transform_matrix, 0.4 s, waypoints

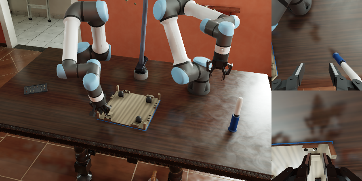R 547 -89 73, -34 5 -94, -15 -99 0, 26. L 329 504 276, 0 0 -100, 9 100 0, 56. Camera 1724 401 1075, -80 -20 -56, -25 97 1
right matrix: 0.930 -0.149 -0.336 0.547 -0.139 -0.989 0.055 -0.089 -0.341 -0.004 -0.940 0.073; gripper: 0.026
left matrix: -0.996 0.088 -0.004 0.329 0.088 0.996 -0.004 0.504 0.004 -0.004 -1.000 0.276; gripper: 0.056

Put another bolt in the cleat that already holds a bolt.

right matrix: 0.904 -0.382 -0.195 0.535 -0.374 -0.924 0.078 -0.132 -0.209 0.002 -0.978 0.094
left matrix: -0.996 0.087 -0.001 0.329 0.087 0.996 -0.005 0.503 0.000 -0.005 -1.000 0.277
